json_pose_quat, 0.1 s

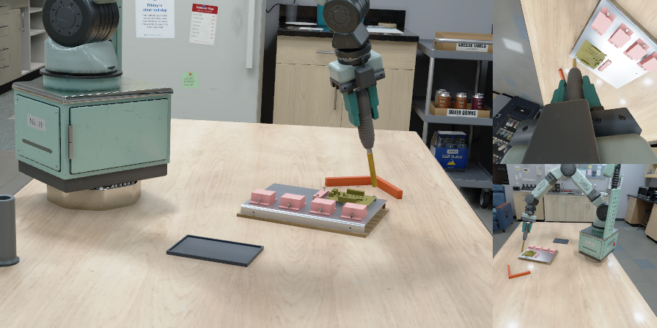R 412 362 213, -2 36 -93, -38 -87 -32, 31. Camera 1439 -890 502, -71 66 -24, 67 74 4
{"arm": {"position": [0.412, 0.362, 0.213], "rotation": [0.176, -0.965, 0.190, 0.047], "gripper": 0.031}}

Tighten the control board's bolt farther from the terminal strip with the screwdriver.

{"arm": {"position": [0.412, 0.362, 0.214], "rotation": [0.177, -0.965, 0.190, 0.047], "gripper": 0.000}}
